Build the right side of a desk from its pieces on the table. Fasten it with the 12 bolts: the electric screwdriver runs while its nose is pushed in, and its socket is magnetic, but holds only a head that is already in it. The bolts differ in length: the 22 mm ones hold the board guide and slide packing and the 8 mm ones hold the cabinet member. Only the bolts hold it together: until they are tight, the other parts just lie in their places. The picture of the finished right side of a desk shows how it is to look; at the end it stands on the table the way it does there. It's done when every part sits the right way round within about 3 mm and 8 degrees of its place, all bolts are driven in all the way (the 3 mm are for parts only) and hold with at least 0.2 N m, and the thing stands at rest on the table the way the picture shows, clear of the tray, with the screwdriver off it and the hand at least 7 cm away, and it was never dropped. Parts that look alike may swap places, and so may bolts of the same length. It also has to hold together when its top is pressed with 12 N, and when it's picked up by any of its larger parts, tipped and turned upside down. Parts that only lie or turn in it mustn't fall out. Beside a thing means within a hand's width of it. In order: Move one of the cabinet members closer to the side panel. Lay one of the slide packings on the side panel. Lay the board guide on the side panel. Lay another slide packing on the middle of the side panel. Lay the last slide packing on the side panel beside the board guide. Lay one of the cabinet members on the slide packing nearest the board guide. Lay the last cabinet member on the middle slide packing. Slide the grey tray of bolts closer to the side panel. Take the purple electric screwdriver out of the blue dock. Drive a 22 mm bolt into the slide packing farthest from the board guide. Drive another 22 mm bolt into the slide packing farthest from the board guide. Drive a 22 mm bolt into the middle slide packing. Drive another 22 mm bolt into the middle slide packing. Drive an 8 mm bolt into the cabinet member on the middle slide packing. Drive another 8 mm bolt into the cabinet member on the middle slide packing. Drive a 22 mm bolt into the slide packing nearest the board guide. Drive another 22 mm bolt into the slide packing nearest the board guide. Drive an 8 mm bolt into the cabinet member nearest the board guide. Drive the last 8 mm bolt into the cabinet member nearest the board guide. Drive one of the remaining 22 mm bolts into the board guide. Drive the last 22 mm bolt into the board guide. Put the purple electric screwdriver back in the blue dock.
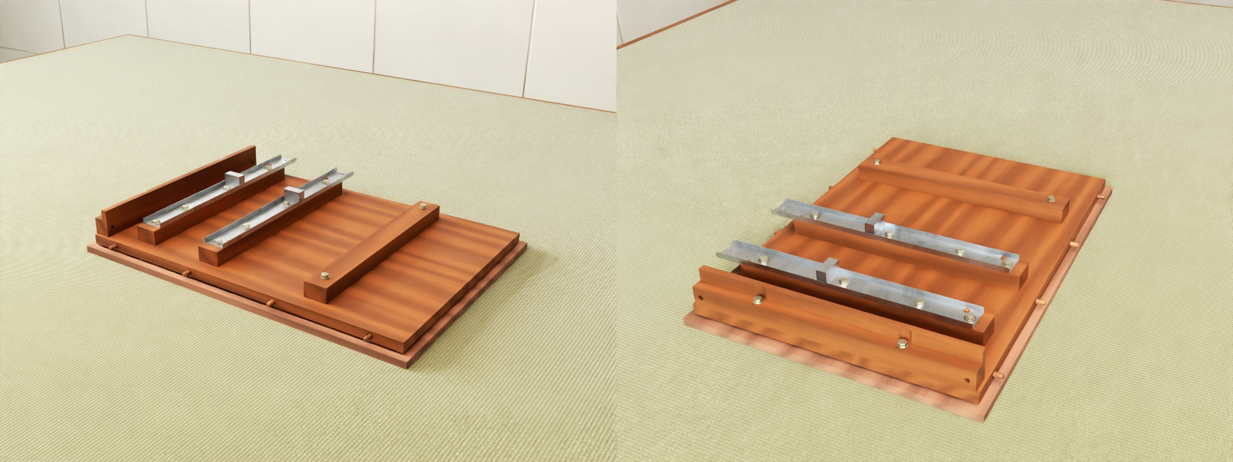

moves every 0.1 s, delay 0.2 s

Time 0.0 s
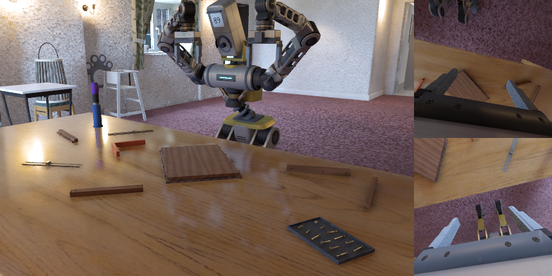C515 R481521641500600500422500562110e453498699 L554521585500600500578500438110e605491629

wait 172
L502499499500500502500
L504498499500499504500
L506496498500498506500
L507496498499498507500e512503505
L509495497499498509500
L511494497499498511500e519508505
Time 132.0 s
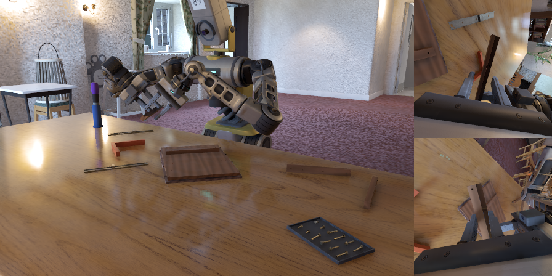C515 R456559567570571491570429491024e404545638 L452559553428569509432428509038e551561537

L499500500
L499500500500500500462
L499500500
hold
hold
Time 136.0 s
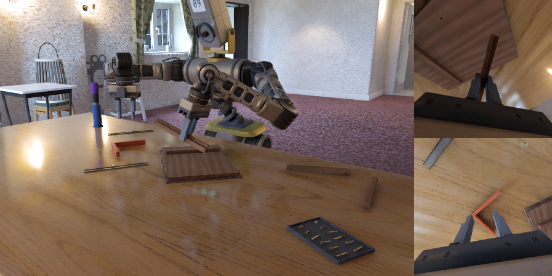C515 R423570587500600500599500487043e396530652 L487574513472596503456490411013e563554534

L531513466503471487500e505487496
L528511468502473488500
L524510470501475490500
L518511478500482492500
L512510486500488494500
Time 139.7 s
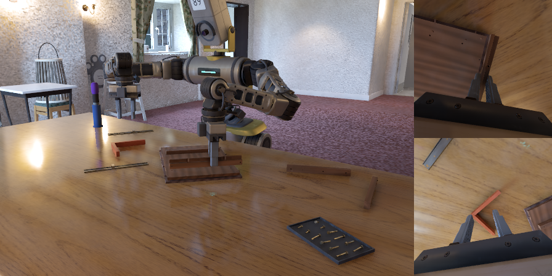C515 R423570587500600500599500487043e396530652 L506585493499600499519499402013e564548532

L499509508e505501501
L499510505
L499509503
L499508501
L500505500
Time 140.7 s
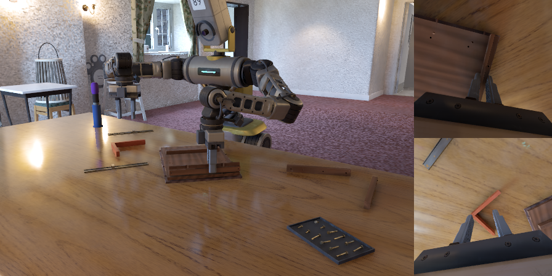C515 R423570587500600500599500487043e396530652 L505592497499600500518500402013e566551533

L500502500
hold
L500502499
hold
L500503499
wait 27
L500501500
L500500500500500501514
L500500500500500501510
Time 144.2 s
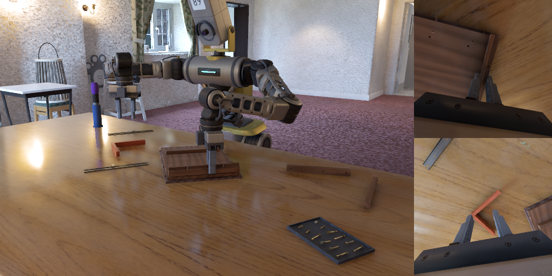C515 R423570587500600500599500487043e396530652 L505592497500600500518500402013e566551533

hold
hold
L500499500
L501498500
L500493500
L499488500
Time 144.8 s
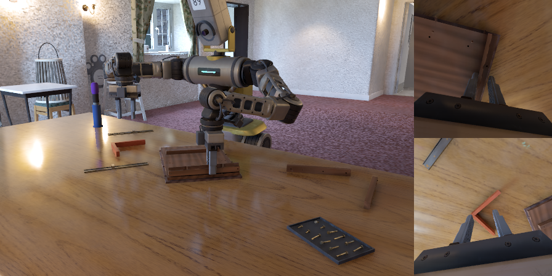C515 R423570587500600500599500487043e396530652 L505592497499600500518500402023e566551533

L499484500
L500482500
L500484500
L500488500
L500492499e500493498
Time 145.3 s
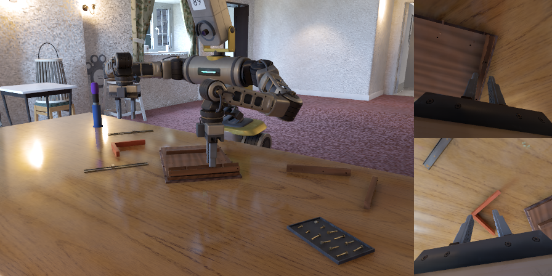C515 R423570587500600500599500487043e396530652 L505584497499600500518500402023e565548532

hold
hold
hold
hold
hold
hold
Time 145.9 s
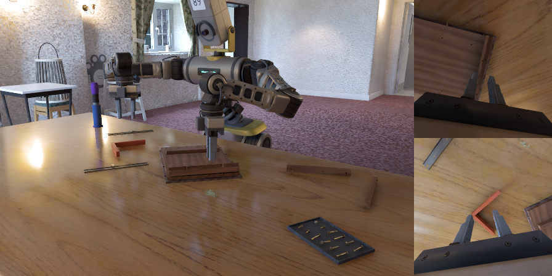C515 R423570587500600500599500487043e396530652 L505582497499600500518500402023e565546532

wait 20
L500501500
L500503501
L501506500500500500505
L501509500
L501511499500500500497
L501512499
L501512499
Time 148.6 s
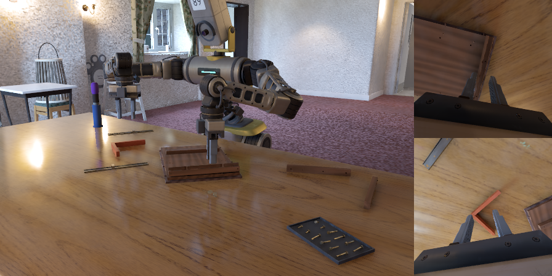C515 R423570587500600500599500487043e396530652 L505585497499600500518500402028e566548532

L501511500
L501513500
L501515499
L501516497
L501517496
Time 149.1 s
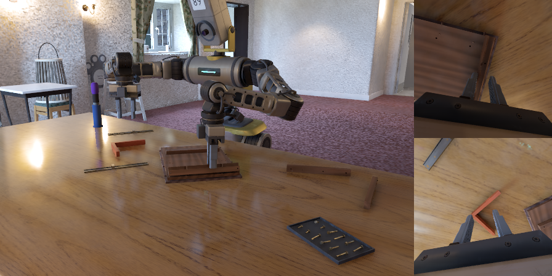C515 R423570587500600499599500487043e396530652 L505588497498600501518501402027e566549533

L501517496
L503512494
L502509495
L502509495
L502510495498500500472
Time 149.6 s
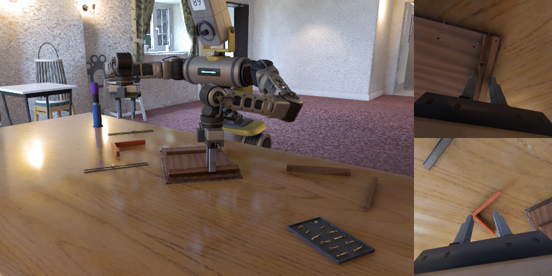C515 R423570587500600499599500487043e396530652 L504590498498600501518502402028e566550533

L501505498
L501500499
hold
hold
L500499499
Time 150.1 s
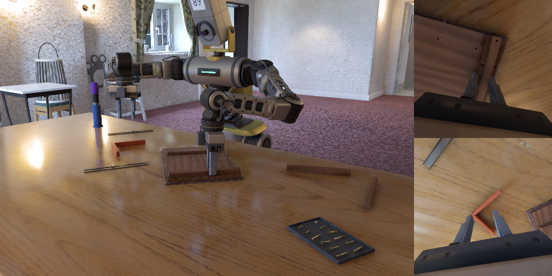C515 R423570587500600500599500487043e396530652 L505593497498600500519500402024e567551533

hold
L500500499
L500501499
hold
L500501500
hold
L500501500500500500500
hold
hold
hold
L500502501
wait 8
L500501501
L500500501501500500509
hold
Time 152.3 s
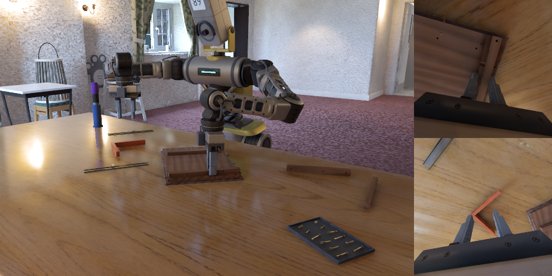C515 R423570587500600500599500487043e396530652 L505593497498600499519500402024e567551533

L500500500
L500499500
L500497499
L500494499
L500490500
L501485500
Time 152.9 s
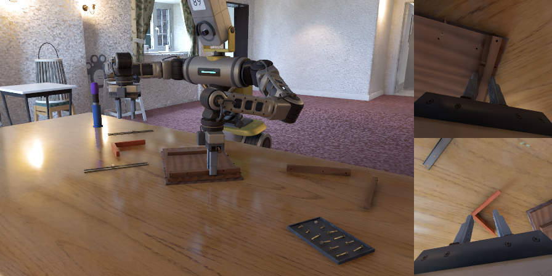C515 R423570587500600500599500487043e396530652 L505592497498600500519500402025e567550533

L501481499
L500481499
L499483500
L499487501
L499491500
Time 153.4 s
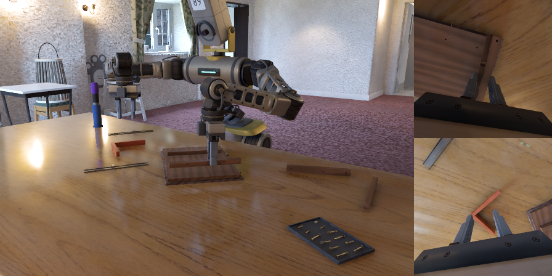C515 R423570587500600500599500487043e396530652 L505583497498600500519500402025e566547532

L499495500
hold
hold
hold
hold
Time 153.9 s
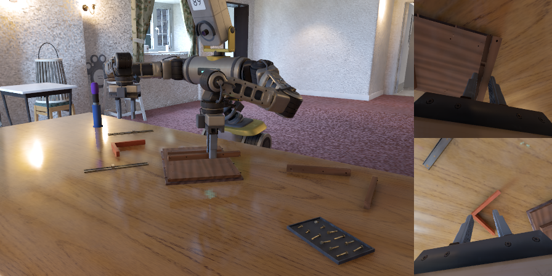C515 R423570587500600500599500487043e396530652 L505580497498600500519500402025e565546532

hold
hold
hold
hold
hold
hold
hold
hold
hold
hold
hold
hold
hold
hold
hold
hold
hold
hold
hold
hold
hold
hold
hold
hold
hold
hold
hold
hold
hold
hold
hold
hold
hold
hold
hold
hold
hold
hold
hold
hold
hold
hold
hold
hold
hold
hold
hold
hold
hold
hold
hold
hold
hold
hold
hold
hold
hold
hold
hold
hold
hold
hold
hold
hold
hold
hold
hold
hold
hold
hold
hold
hold
hold
hold
hold
hold
hold
hold
hold
hold
hold
hold
hold
hold
hold
hold
hold
L500500500500500500490
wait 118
B499500497
R498500503500501500500 L496500500500501500500 B498500490
R496500507500502500500 L490499501499502500500 B496500482
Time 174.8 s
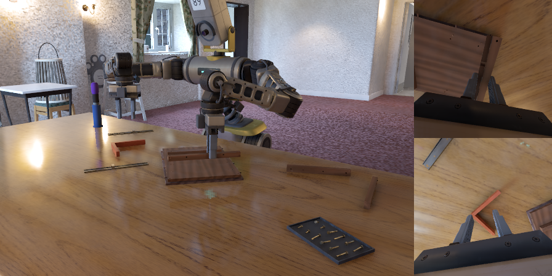C515 R423570587500600500599500487043e397530653 L504580497498600500518500402024e565546532

R493500510500503500500 L484499503499503500500 B493500474
R493500512500503500500 L482500504500504500500 B491500466
R494500513500503500500 L482500504500504500500 B489500459
R494500513500504500500 L482499504500503500500 B488501452
R496500513500504500500 L484499505500503500500 B487501446
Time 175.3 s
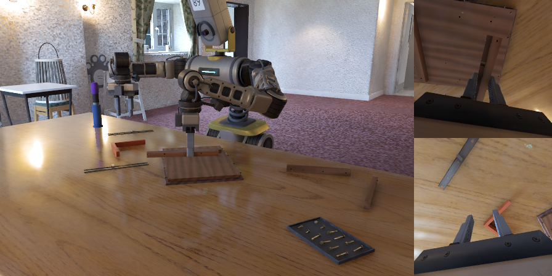C515 R417571607499600500596500471043e400530675 L483580505498600500502500400024e547546531

R497500512500503499500 L485500505499503500500 B485501440
R497500511500502499500 L486500506499503501500 B483501434
R498500511500502500500 L487499507500503501500 B482501429
R499500510501503500500 L489500507500502500500 B482501426
R499500508 L491500506500502500500 B481501423
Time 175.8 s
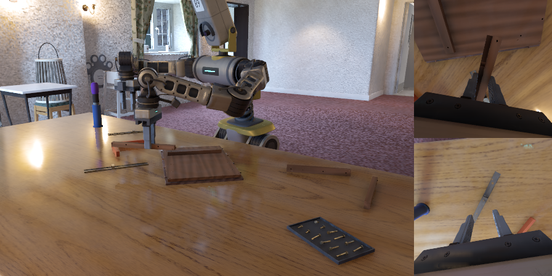C515 R416570645500600500583500445043e417531716 L449580528498600500472500404024e518545537

R499500506500501500500 L493500505 B480502420
R500499505500501501500 L495499504500501500500 B480502419
R501499504 L497500504 B480502418
R500500503500501500500 L498500503 B479501418
B479501419
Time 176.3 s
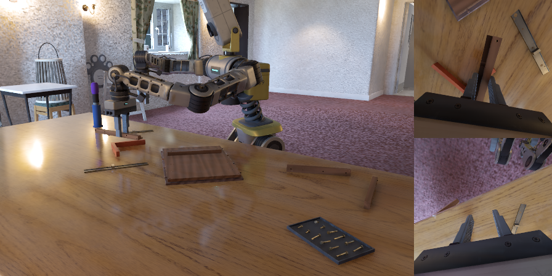C515 R428570687500600500561500420043e452531754 L421580566499600501443500418024e489545553

B480501421
R500500497 L501500497e503497496 B481502423
R499500496500499500500 L502500495 B482502426
R498500495 L503500493500499501500 B483501430
R496500495500498500500 L503501492 B484501435
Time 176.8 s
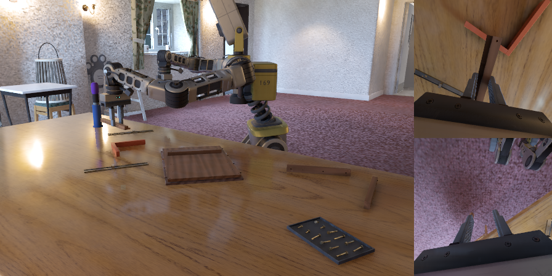C515 R452570720500600500534500406043e494530776 L409580606499600501421500439024e471544573

R495500494 L503500491500498500500 B485501441
R495499492500498500500 L503499488501497500500 B487501446
R494500491500497500500 L503500487501497500500 B488500453
R493500492500497500500 L503500486500497500500 B490500460
R492500491500497500500 L504500485500497500500 B492500467
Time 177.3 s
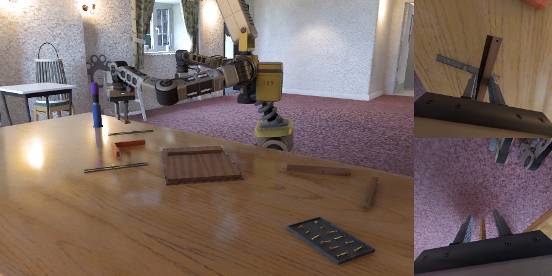C515 R472570736500600500517500401043e524531783 L409580631499600502411500454024e463545586

R491500490500497500500 L503500482500497499500 B494500475
R491500489500497499500 L502501482500497499500 B496500483
R491500489501497500500 L503500481500497500500 B498500491
R490500489500496500500 L503500480500496500500 B497500500
R489500488500496500500 L504500479500496500500 B490500510
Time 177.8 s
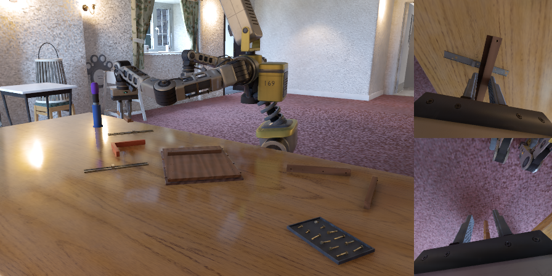C515 R476570737500600500514500401043e531531781 L411580634499600502410500456024e462545586

R489500486500495500500 L505500478500496500500 B479500521
R489499484500495500500 L506499475500495500500 B468499533
R489499483500495501500 L507499474500495500500 B459498543
R490500484500496501500 L508499475500496500500 B451498551
R492500485500496500500 L508499478500496500500 B445497557
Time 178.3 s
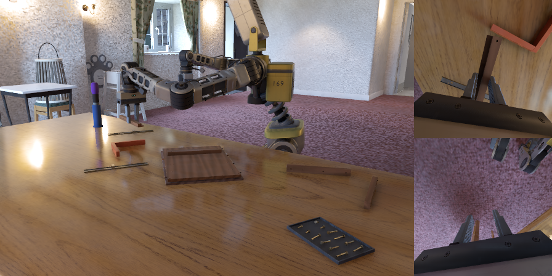C515 R476570716500600500532500405043e524531768 L431580604499600501420500440024e488546563

R494499486500496500500 L508499481500496500500 B440497563
R495499488500497501500 L508500486500497500500 B436496567
R497500490500498501500 L507500489500498500500 B434496569
R499500494 L505499493 B434496569
R499500498500499500500 L502500498500499500500 B436496567
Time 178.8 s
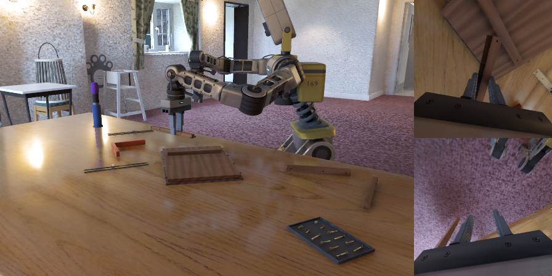C515 R495570679500600500559500419043e528531741 L486580558499600501441500419024e553545535

R500500502500500500500 L499500502 B440496564
R500500506 L495500505500501500500 B445496558
R500500509500502500500 L491500508500502499500 B452497550
R500500512500503500500 L488500511499503499500 B461498542
R499501515500504500500 L486500513499504500500 B470499532
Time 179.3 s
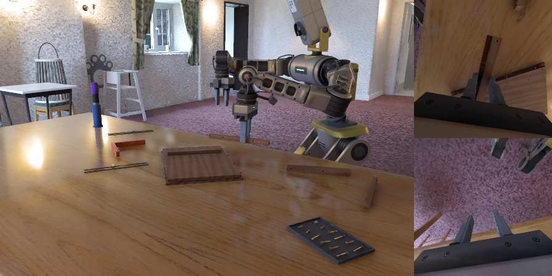C515 R524570658500600500575501434043e541531726 L542580538498600501461500408024e611545531

R499501517500504500500e505498517 L483500514500504500500 B480500522
R500501518500504500500 L481500516500504500500 B490500510
R500501518500504499500 L480501516500504500500
R499501517500504499500 L483501514500504500500
R500500511500503500500 L489500509500503500500
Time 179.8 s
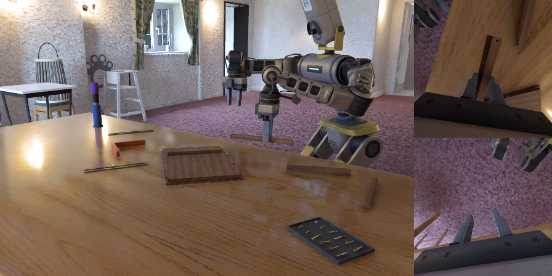C515 R533570661500600500575501434043e548530730 L550580541499600501460500408024e620545536

R501500504 L496500504
R501500501
hold
hold
R499500501 L499500501
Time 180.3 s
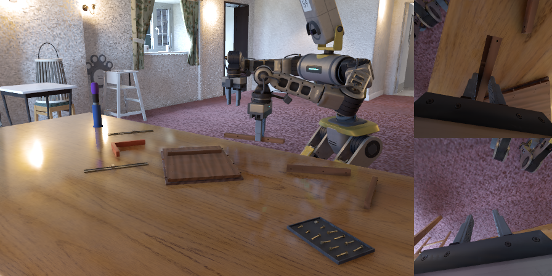C515 R533570664500600500573501432043e549531733 L547580544499600501458500409024e617545537

hold
R500500500 L500500500
hold
hold
R500500499 L501500499 B504500503
R500500496500499500500 L504500497500499500500 B512500511
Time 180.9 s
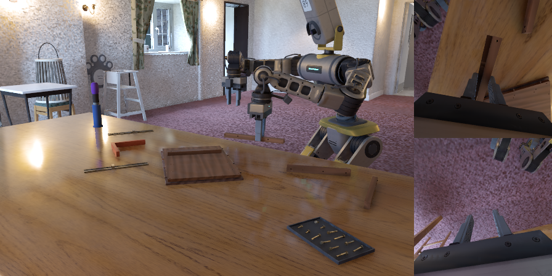C515 R533570665500600500573501432043e549531733 L547580544499600501458500409024e617546537

R499500490500498500500 L509500492500498500500 B522500522
R498501485500496500500 L514501487500496500500 B533501533
R499501483500495500500 L517501486501495500500 B542502542
R500501484500496500500 L517501487501496499500 B550502549
R501500486500497500500 L516500491500497499500 B556503555
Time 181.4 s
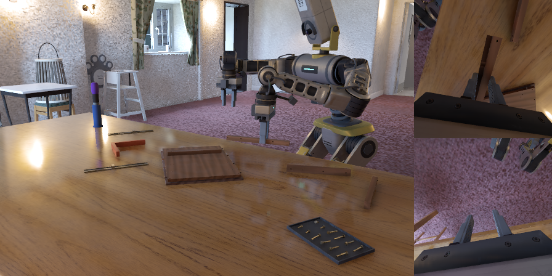C515 R522570647499600500581500441043e528531713 L551580529498600500469499405024e622546528

R500500489500497500500 L513500493500497500500 B561503560
R501500490500497500500 L512501494500497500500 B565504564
R502500492500498500500 L510501496 B566504566
R502500495500499500500 L507500498500498500500 B566504566
B564504564
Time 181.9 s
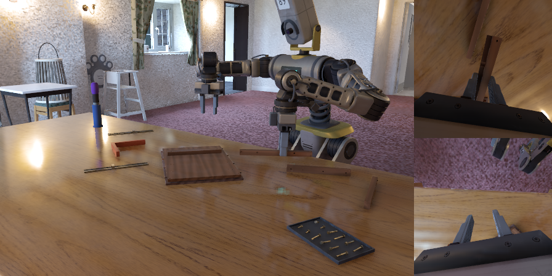C515 R499570600500600500594500467043e488530665 L560580495499600500497500400024e629545512

R500500501 L499500500500500500500 B561504560
R499500503 L495500500500502500500 B556503555
R497500506500502500500 L491499501500502500500 B549502549
R496500508500503500500 L488499502500502500500 B541502541
R495499510500503500500 L485500501500503500500 B532501532
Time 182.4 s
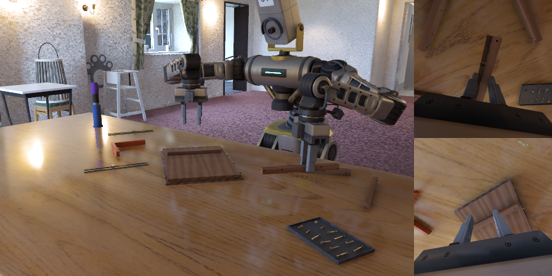C515 R486571555500600500599500489043e461531618 L569580466498600500520500402024e630545498

R493499512500503500500 L482500501500504500500 B522500522
R491500514500504500500 L479499502499504500500 B511500511
R491500515500505500500 L478498502499504500500
R493499513499504501500 L481499502500504500500
R495499509499502500500 L486500501500503500500
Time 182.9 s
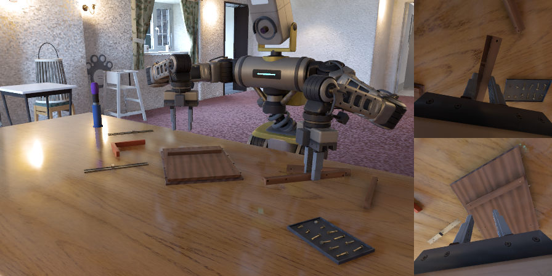C515 R479571542500600501600500491043e452531608 L564580455499600500522500403024e623546492

R497500504500501500500 L493500500
L498500500
R500500501
L499500500
hold
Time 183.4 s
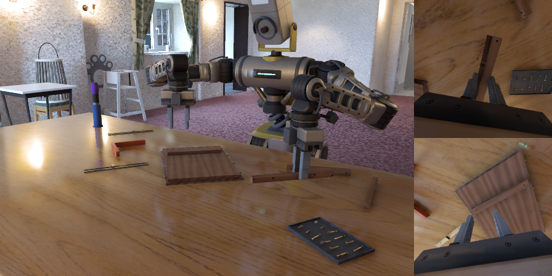C515 R477571546499600500599501488043e451531611 L559580456499600500519500402024e619546491

hold
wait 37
R501499500 L499500501
R503496497498503500500 L496499505502499501500
R507491493496508499503 L493498510504498503500e500497499
R513484487493514498500 L488495518507496505500e503493499
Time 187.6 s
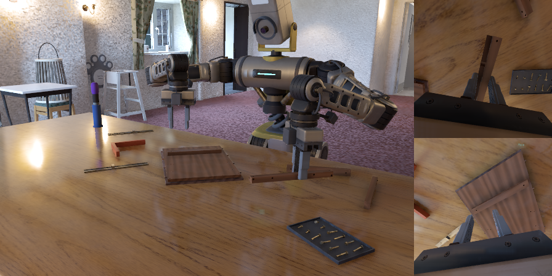C515 R478570545499600499599500486043e451531611 L558580457498600501519501402024e619546491

R519478481489519498495 L482492526511495507500
R523472477486523496500 L475490532514494509500
R525469474485526494500 L471490535516493510500e493506501
R526467472485528492500 L470488537516493511500
R526469473485527491500 L472487539517493510500
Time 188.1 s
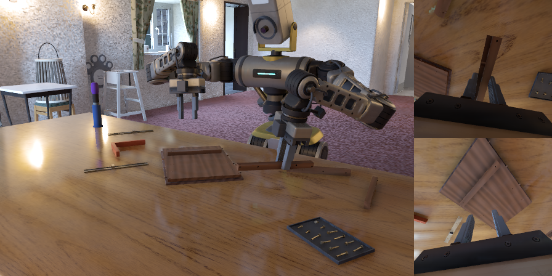C515 R488557535502597478587487452041e452527605 L547576471483596521527525407024e617546491

R523476475487523492500 L471488540518493509500
R519483478489519492503 L471489540518493509500
R513493482493513494500 L472488539518493509500
R508500487496507497495 L474486538518494509500
R504505492498503499500 L473486539519495508500
